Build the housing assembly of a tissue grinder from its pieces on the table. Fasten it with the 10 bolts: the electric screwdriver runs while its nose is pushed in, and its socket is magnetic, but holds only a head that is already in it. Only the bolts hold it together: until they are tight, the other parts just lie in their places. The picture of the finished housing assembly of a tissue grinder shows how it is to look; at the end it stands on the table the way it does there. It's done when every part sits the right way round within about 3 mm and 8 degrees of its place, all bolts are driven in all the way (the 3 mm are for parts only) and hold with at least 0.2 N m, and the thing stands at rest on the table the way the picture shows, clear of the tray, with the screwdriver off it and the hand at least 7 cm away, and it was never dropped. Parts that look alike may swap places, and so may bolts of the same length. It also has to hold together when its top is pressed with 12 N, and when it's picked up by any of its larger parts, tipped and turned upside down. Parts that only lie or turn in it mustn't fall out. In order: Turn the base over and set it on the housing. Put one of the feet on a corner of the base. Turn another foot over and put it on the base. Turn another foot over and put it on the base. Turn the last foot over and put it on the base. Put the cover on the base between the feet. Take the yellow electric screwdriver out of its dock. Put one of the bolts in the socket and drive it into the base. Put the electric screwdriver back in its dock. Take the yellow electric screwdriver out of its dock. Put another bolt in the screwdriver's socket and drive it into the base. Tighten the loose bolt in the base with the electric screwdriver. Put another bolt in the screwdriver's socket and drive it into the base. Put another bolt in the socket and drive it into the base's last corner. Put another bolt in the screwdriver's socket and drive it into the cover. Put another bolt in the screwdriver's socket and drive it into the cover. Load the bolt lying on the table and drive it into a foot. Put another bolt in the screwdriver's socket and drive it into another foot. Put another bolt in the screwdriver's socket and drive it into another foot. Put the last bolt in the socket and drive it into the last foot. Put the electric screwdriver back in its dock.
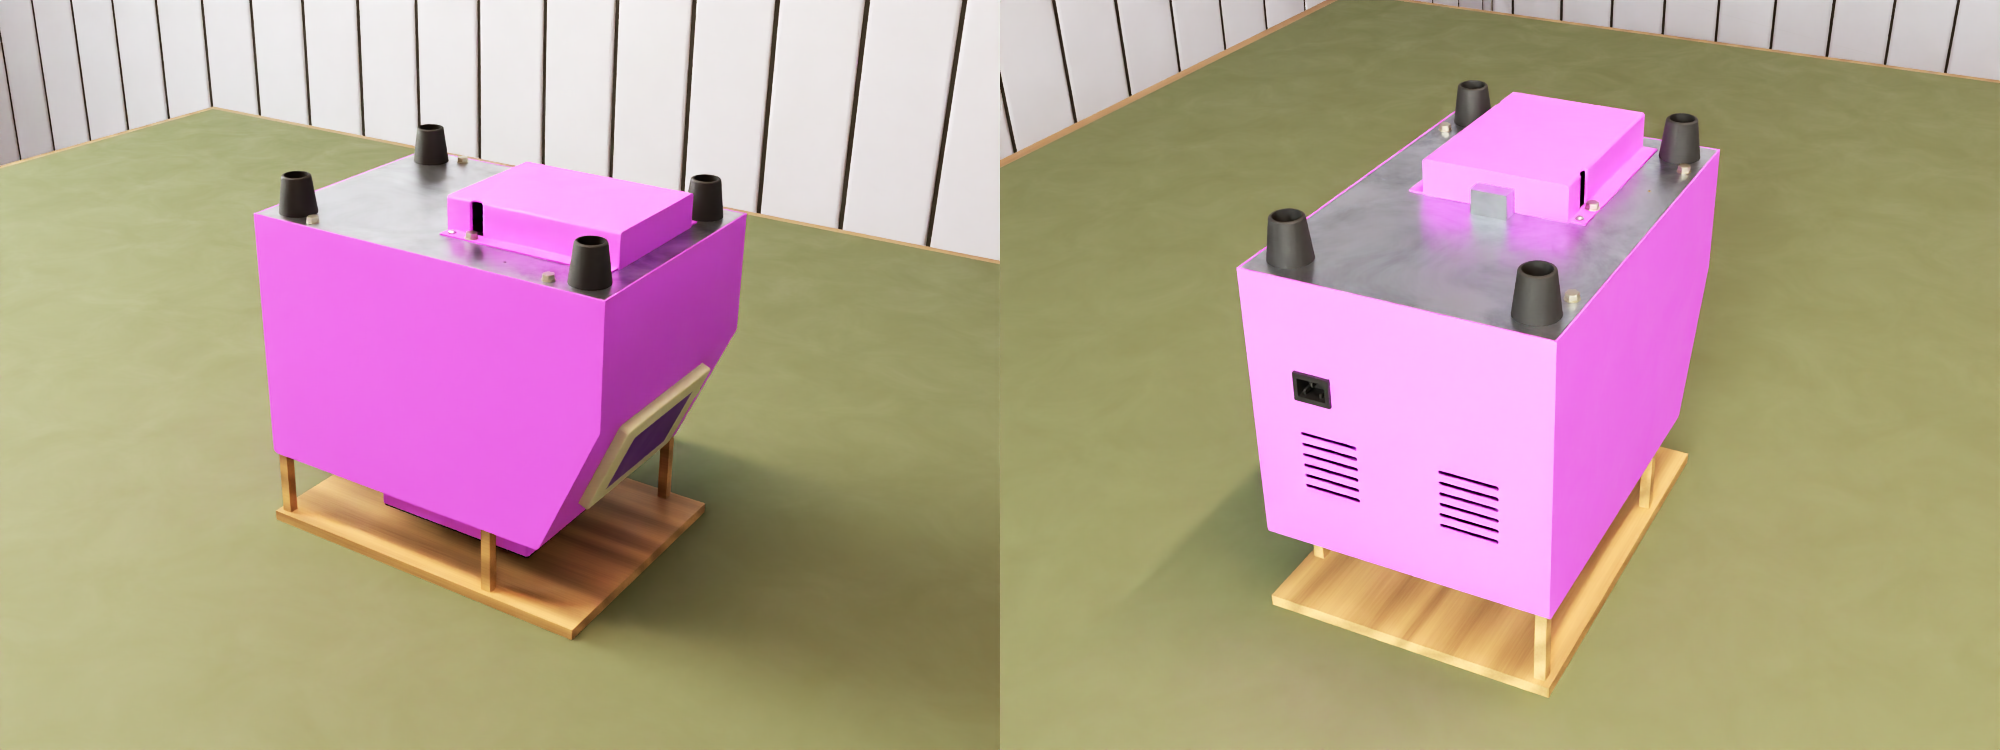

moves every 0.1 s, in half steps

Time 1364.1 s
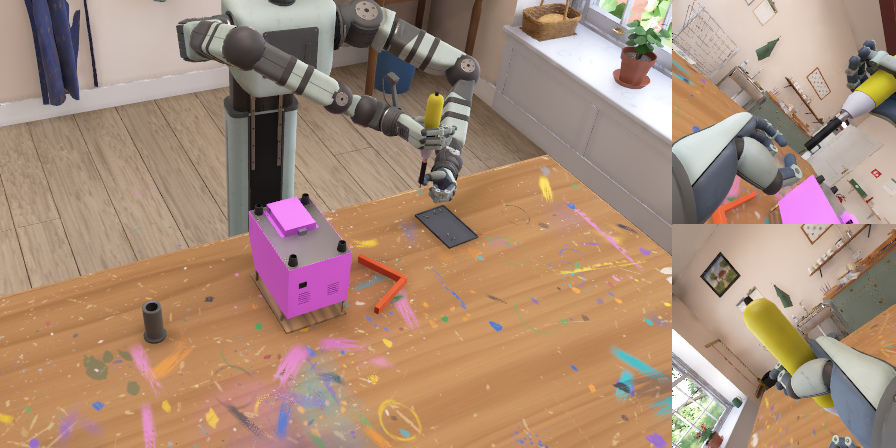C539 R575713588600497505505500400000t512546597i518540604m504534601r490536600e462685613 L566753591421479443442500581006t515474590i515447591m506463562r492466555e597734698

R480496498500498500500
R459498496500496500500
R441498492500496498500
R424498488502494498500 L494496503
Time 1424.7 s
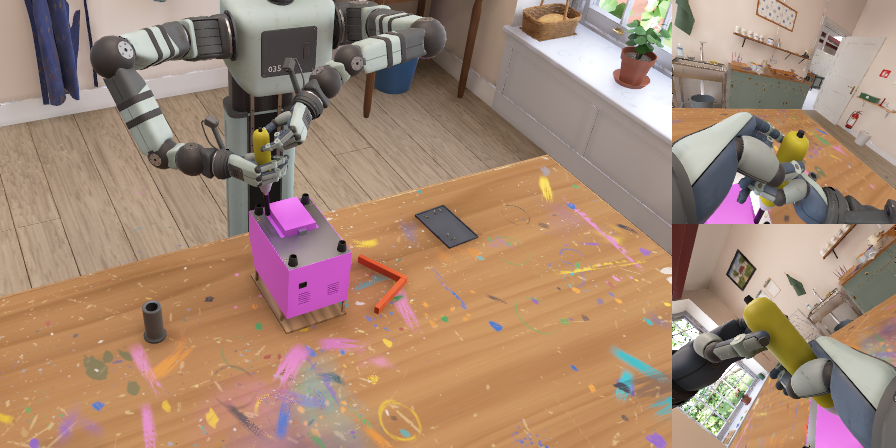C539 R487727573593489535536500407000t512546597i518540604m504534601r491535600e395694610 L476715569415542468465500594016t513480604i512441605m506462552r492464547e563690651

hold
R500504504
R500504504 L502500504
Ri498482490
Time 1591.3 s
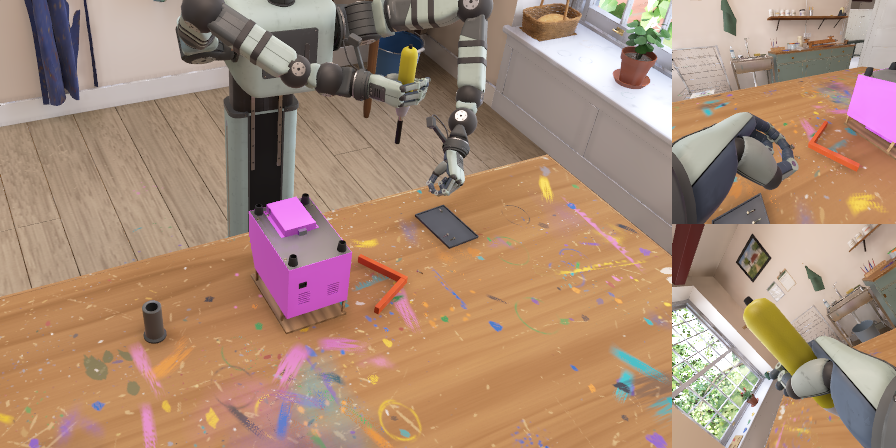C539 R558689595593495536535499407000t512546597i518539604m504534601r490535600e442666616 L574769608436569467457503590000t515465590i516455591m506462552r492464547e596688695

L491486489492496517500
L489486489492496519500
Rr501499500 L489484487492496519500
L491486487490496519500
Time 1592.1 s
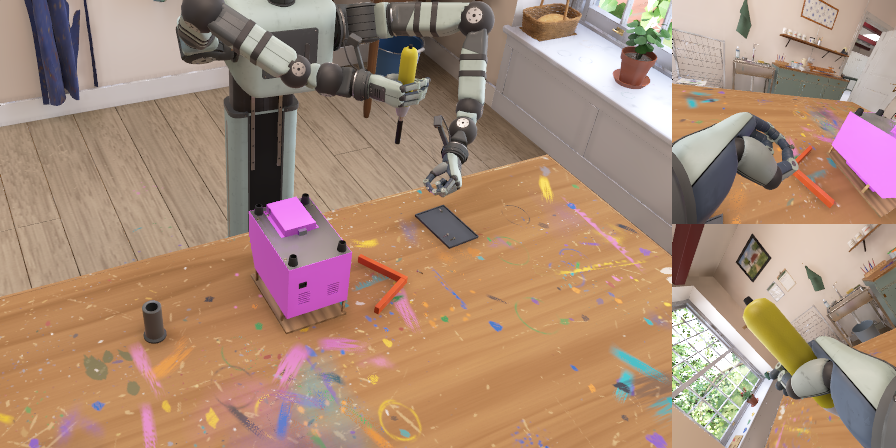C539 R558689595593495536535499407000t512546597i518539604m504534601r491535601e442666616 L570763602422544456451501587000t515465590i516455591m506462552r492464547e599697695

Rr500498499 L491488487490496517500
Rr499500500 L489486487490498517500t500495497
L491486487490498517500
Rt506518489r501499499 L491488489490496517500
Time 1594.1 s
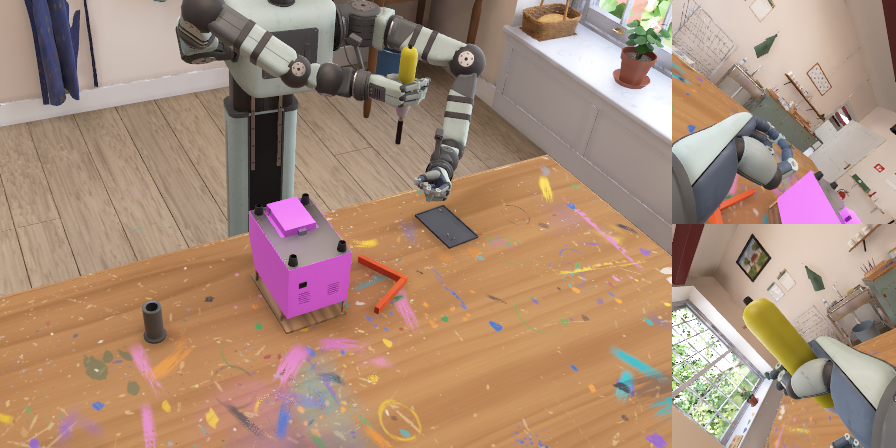C539 R558689595593495536535499407000t512546597i518539604m504534601r491536600e442666616 L562751588420482443442500582000t515465590i516455591m506462552r492464547e595720683

L494496497496498504500
L496496498498500502500
hold
hold
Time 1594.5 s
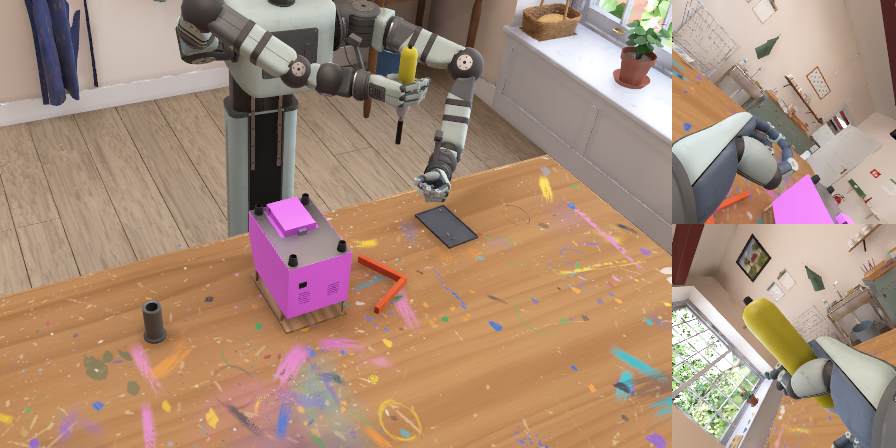C539 R558689595593495536535499407000t512546597i518539604m504534601r491536600e442666616 L562751588421479443442499581000t515465590i516455591m506462552r492464547e595721682

Rr499500500
hold
hold
Rr501499500 Li501504498
Rr501498500
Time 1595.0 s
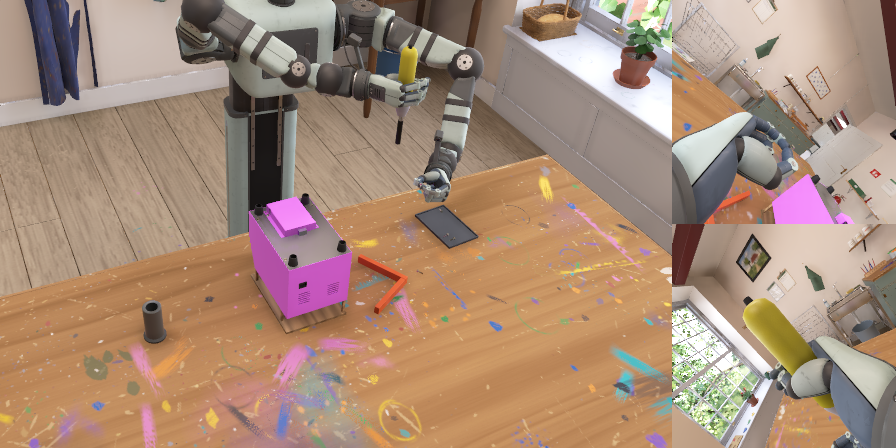C539 R558689595593495536536499407000t512546597i518539604m504534601r490536601e442666616 L562751588421479443442499581000t515465590i516455591m506462552r492464547e595721682

hold
Lt501495497
Rr501498499 Lt501494497i500505497
hold
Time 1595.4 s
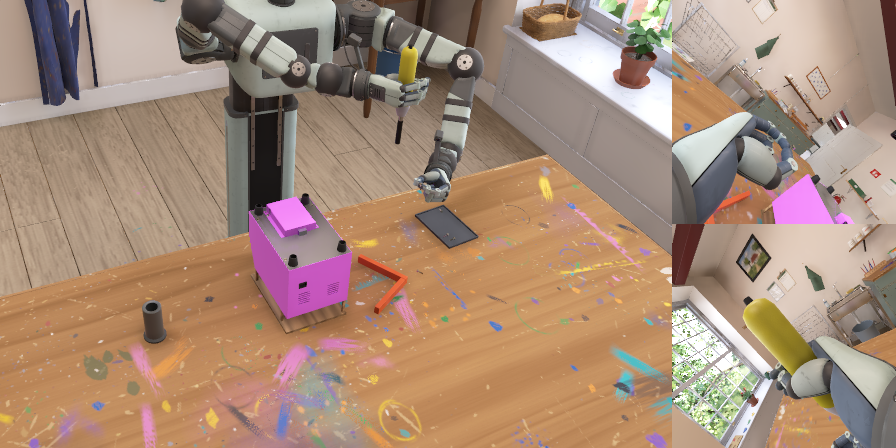C539 R558689595593495536535499407000t512546597i518539604m504534601r490536601e442666616 L562751588421479443442499581000t515465590i516455591m506462552r492464547e595721682

hold
hold
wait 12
Lt502495497
hold
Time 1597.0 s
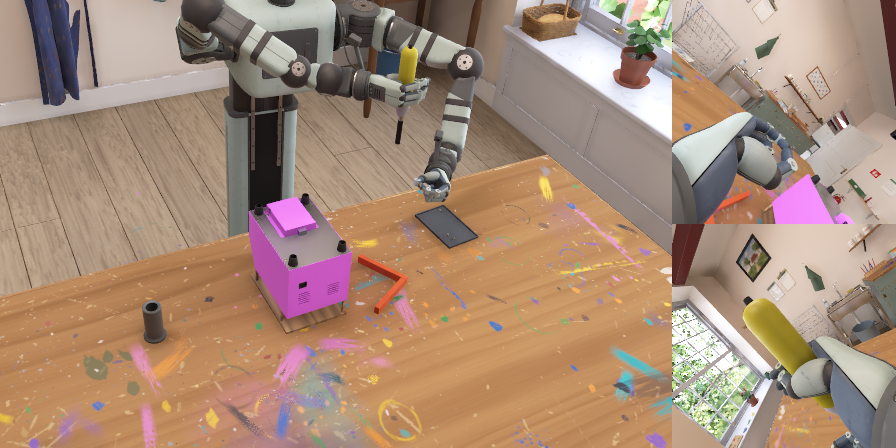C539 R558689595593495536535499407000t512546597i518539604m504534601r491536601e442666616 L562751588421479443442499581000t514465590i516455592m506462552r492464547e595721682

hold
hold
hold
hold
hold
Rt507517489
hold
hold
hold
hold
hold
Rt507517490
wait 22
Li501506496
hold
hold
Ri498483491
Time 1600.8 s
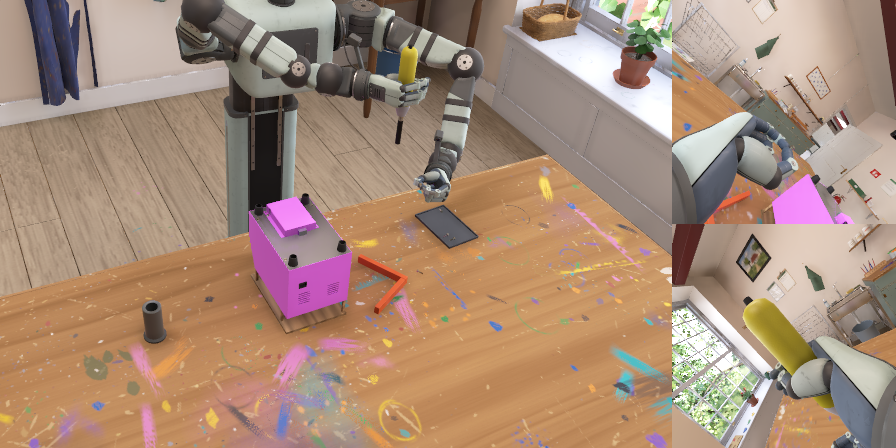C539 R558689595593495536535499407000t512546597i518539604m504533601r491536601e442666616 L562751588421479443442499581000t515465590i516455591m506462552r492464547e595721682

Lt501495498
hold
hold
hold
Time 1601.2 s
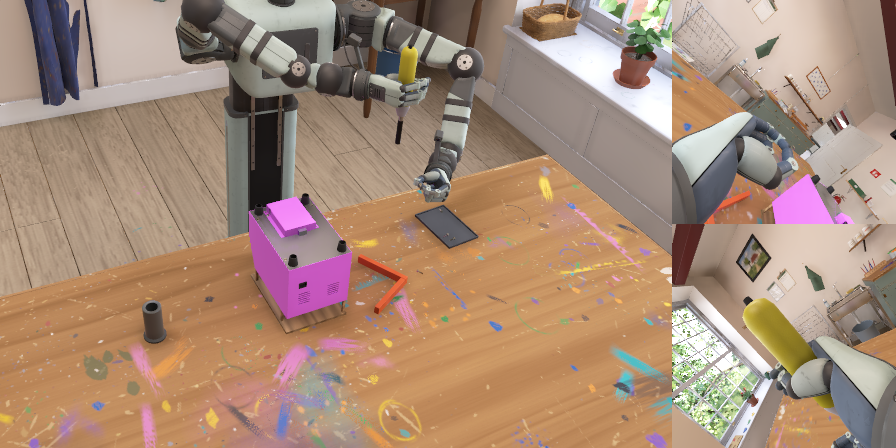C539 R558689595593495536535499407000t512546597i518540604m504533601r491536601e442666616 L562751588421479443442499581000t515465590i516455591m506462552r492464547e595721682

Ri498482490
hold
hold
hold
hold
hold
hold
Ri498483491
hold
hold
Rt508517490
hold
Ri498482490
hold
hold
hold
Ri498483491
hold
hold
hold
hold
hold
hold
Ri498482490
hold
hold
hold
Ri498483491
hold
hold
hold
hold
hold
hold
hold
hold
Ri498482490
hold
hold
hold
hold
Lt500495498
hold
hold
hold
hold
hold
hold
Ri498483491
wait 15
Rr500499499
hold
Rt509516490
Rt509516491
Rr499500500
hold
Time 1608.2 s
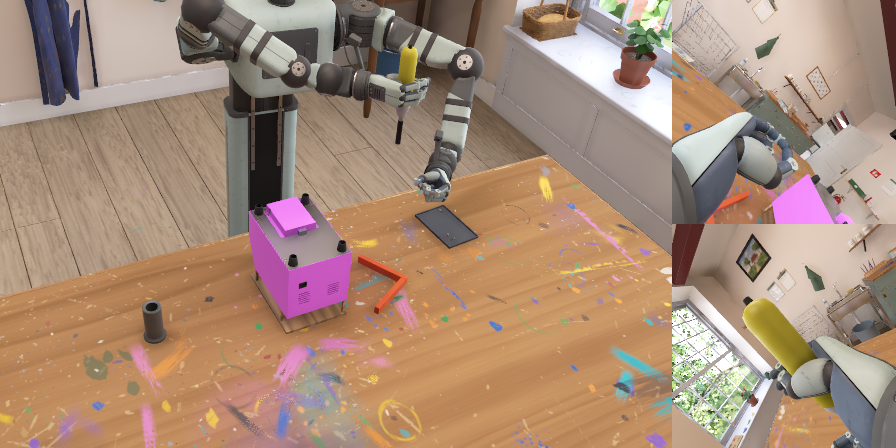C539 R558689595593495536535499407000t512546597i518540604m504533601r490536600e442666616 L562751588421479443442499581000t515465590i516455592m506462552r492464547e595721682

Ri498482490
Rr500501501
hold
Ri498483491r501500500
Rr501498499
Rr501497499
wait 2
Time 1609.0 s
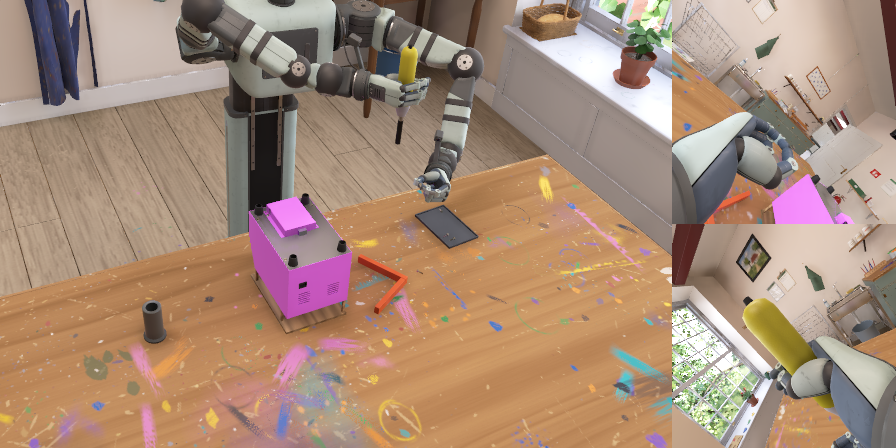C539 R558689595593495536535499407000t512546598i518539604m504533601r490536601e442666616 L562751588421479443442499581000t515465590i516455592m506462552r492464547e595721682

hold
Ri498482490
hold
hold
Ri498483491
hold
Rr500498499
hold
Rr500499499
hold
Rr500501500
hold
hold
Rr501499500
Rr501498499
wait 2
Ri498482490
R498500502t505518489
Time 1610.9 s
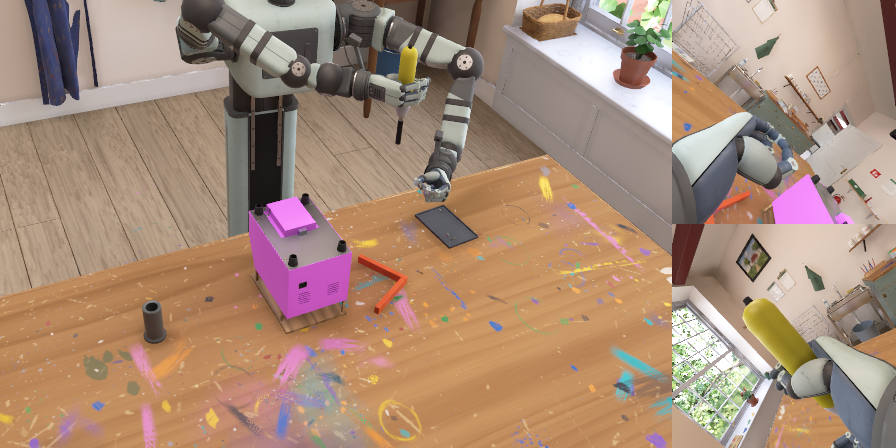C539 R558689595593495536535499407000t512546598i518540604m504533601r490536600e442666616 L562751588421479443442499581000t515465590i516455592m506462552r492464547e595721682

R502508500
R510522497
R517538494
R523550493
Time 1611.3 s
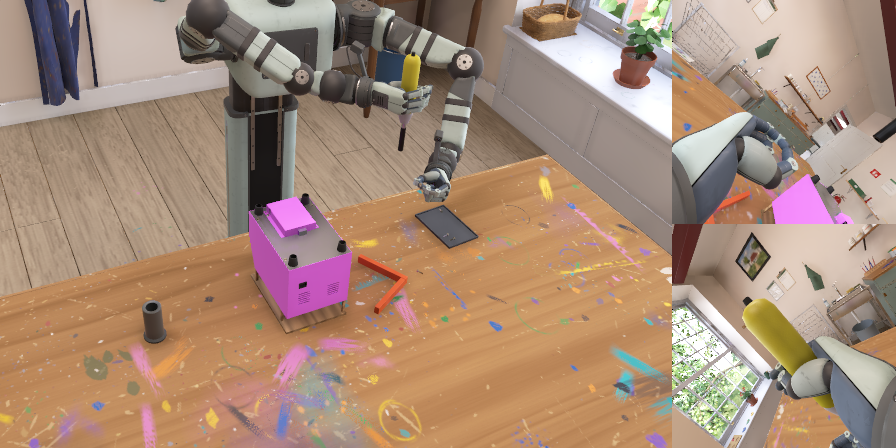C539 R560694594593495536536499407000t512546597i518539604m504533601r490536600e445670614 L562751588421479443442499581000t515465590i516455592m506462552r492464547e595721682

R525556491
R525554491
R523552491
R519544494
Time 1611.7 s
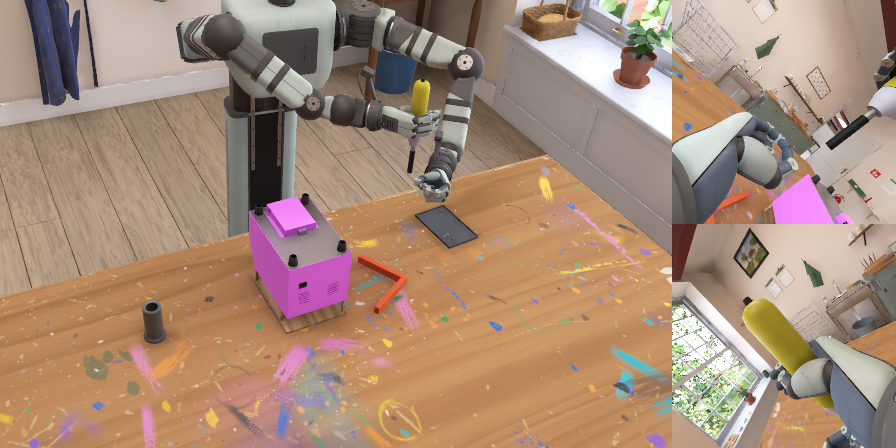C539 R567707591593495536536499407000t512546597i518539604m504533601r490536600e453679611 L562751587421479443442499581000t515465590i516455592m506462552r492464547e595721682

R514530497
R506516499
R500504500
hold
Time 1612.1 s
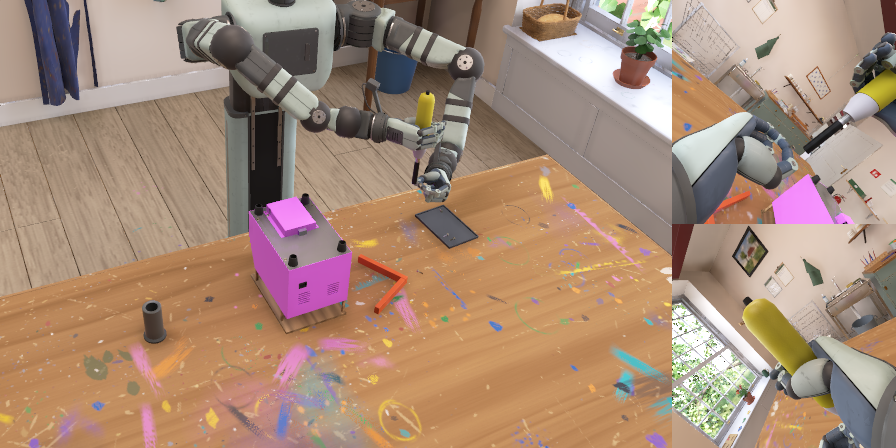C539 R569712591593495536536498407000t512546597i518539604m504533601r490536600e456683611 L562751588421479443442499581000t515465590i516455592m506462552r492464547e595721682

R496496502
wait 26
Rr500498499
hold
hold
hold
hold
hold
hold
hold
hold
hold
hold
hold
hold
hold
hold
hold
hold
hold
hold
hold
Ri498482490
hold
hold
hold
Rr501498500
R500498504
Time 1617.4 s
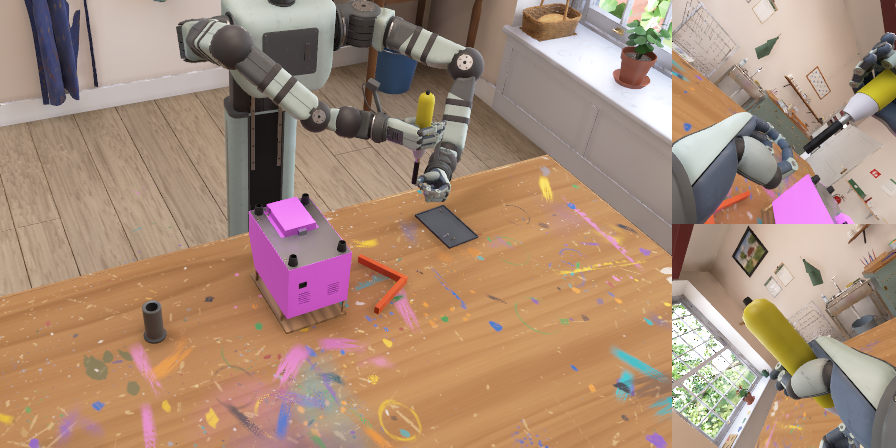C539 R569712591593495536535499407000t512546597i518539604m504533601r490536600e457683611 L562751588421479443442499581000t515465590i516455592m506462552r492464547e595721682

R507498507
R513498511
R513498511
R509500509
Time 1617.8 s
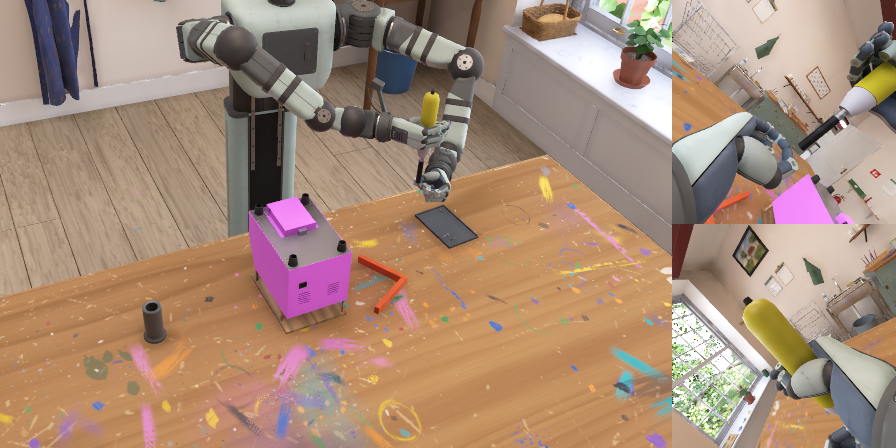C539 R572712592593495536536499407000t512546597i518539604m504533601r490536601e459684611 L562751588421479443442499581000t515465590i516455592m506462552r492464547e595721682

R505500506
hold
hold
R496498502
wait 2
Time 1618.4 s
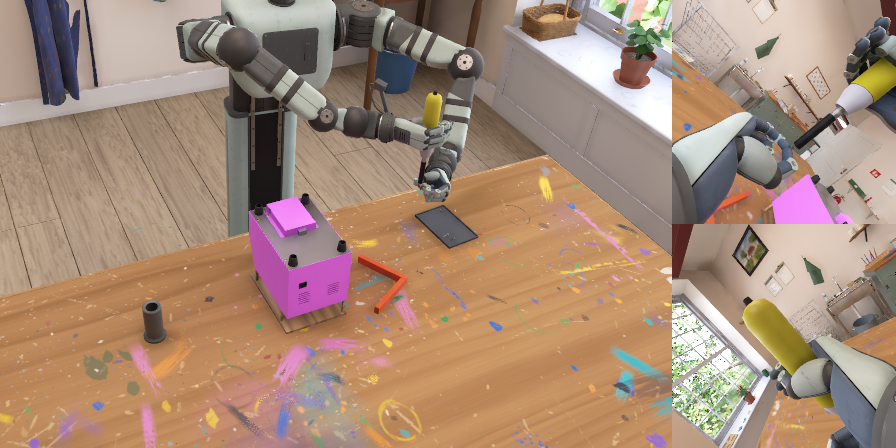C539 R573713592593495535535499407000t512546597i518539604m504533601r490536601e460685612 L562751588421479443442499581000t515465590i516455592m506462552r492464547e595721682

hold
Re498510496
hold
hold
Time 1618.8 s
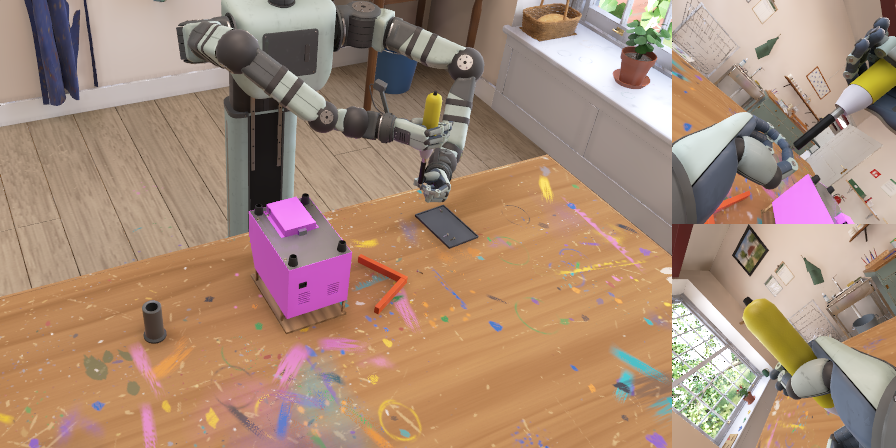C539 R573713592593495536536499407000t512546597i518539604m504533601r490536601e459686611 L562751587421479443442499581000t515465590i516455592m506462552r492464547e595721682

hold
hold
L496498502
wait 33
R498498502
hold
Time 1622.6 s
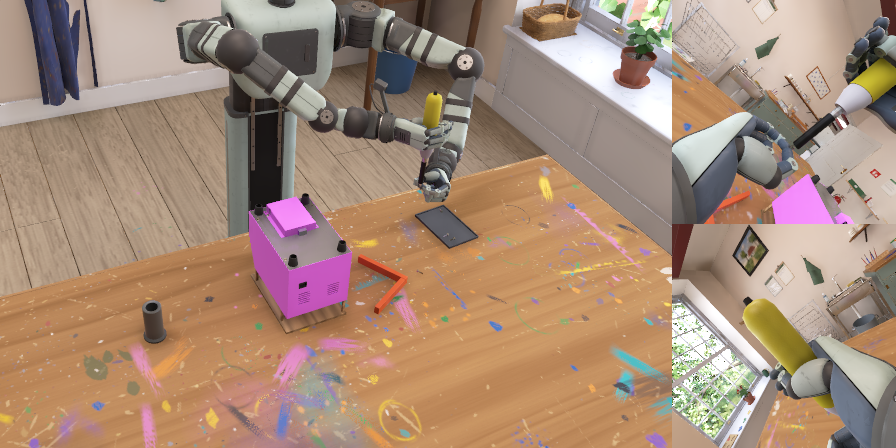C539 R573713592593495536535499407000t512546597i518539604m504533601r490536601e459686611 L562751588421479443442499581000t515465590i516455592m506462552r492464547e595721682

R496500502
R496500500
R496500500
hold
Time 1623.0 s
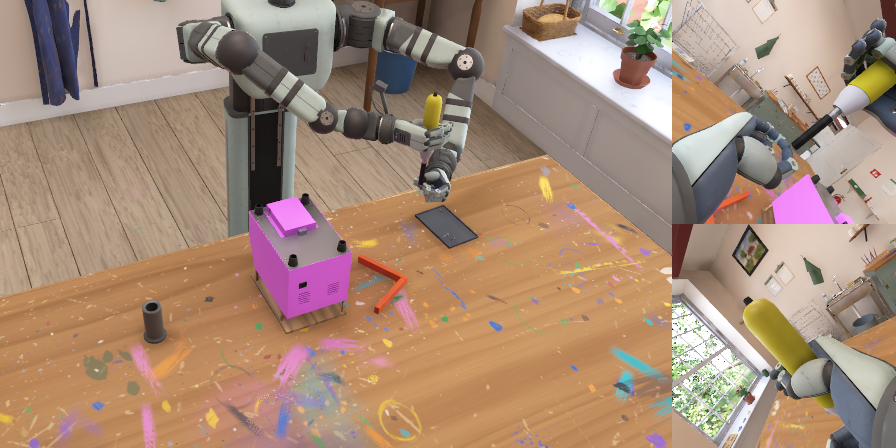C539 R573713592593495536535499407000t512546597i518539604m504533601r490536601e460686611 L562751588421479443442499581000t515465590i516455592m506462552r492464547e595721682

R496500502
hold
hold
Ri498483490
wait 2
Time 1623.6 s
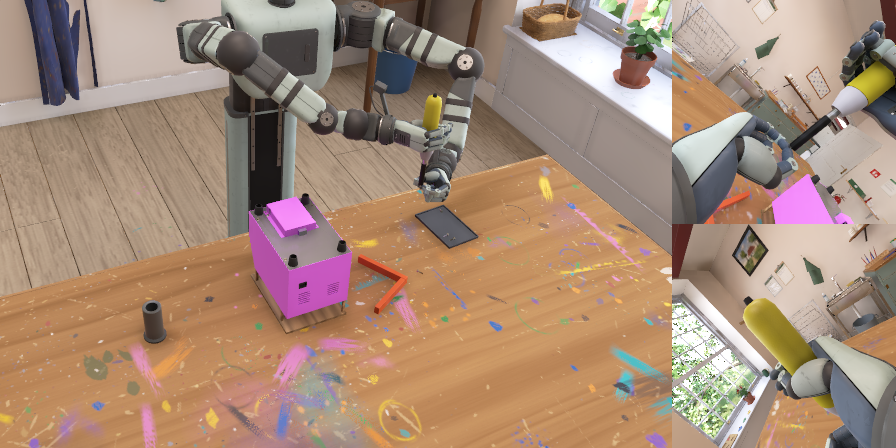C539 R573714592593495536535498407000t512546597i518538603m504533601r490536601e460687611 L562751588421479443442499581000t515465590i516455592m506462552r492464547e595721682

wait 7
R496498502
hold
hold
R496498502
hold
R496494502
R496492502
R496490502
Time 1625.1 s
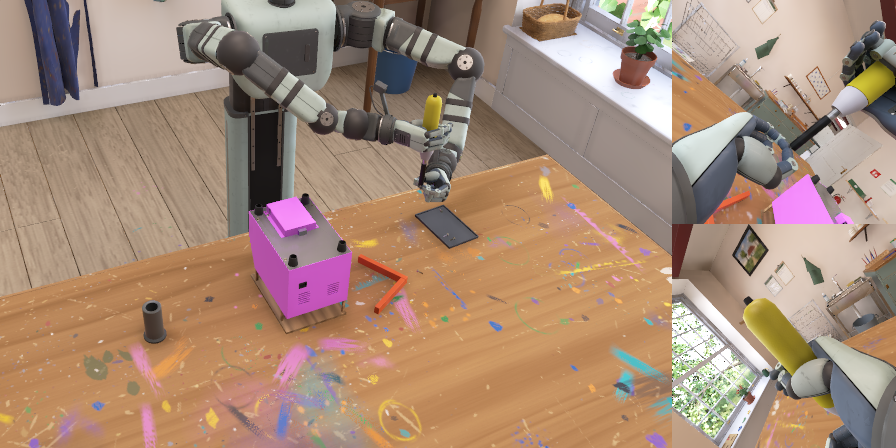C539 R573714592593495536536499407000t512546597i518538603m504533601r490536601e460686611 L562751588421479443442499581000t515465590i516455592m506462552r492464547e595721682

R496490502
R496490502
hold
R496492502
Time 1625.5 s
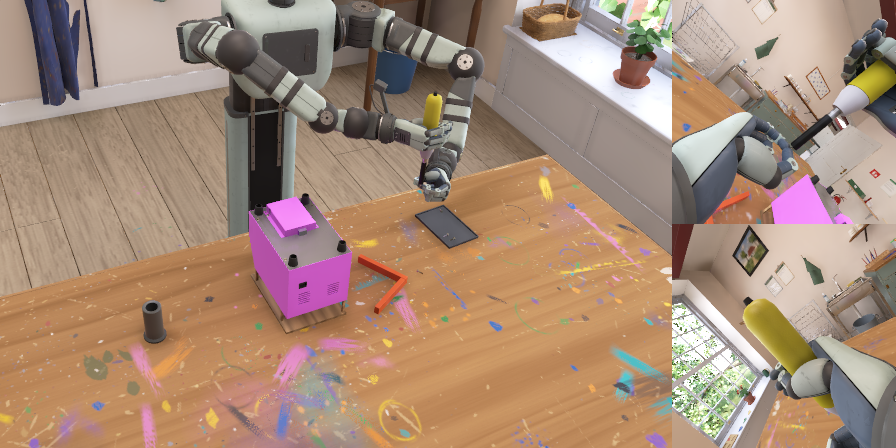C539 R573713592593495536536498407000t512546597i518538603m504533601r490536601e459686611 L562751587421479443442500581000t515465590i516455592m506462552r492464547e595721682

hold
hold
hold
hold
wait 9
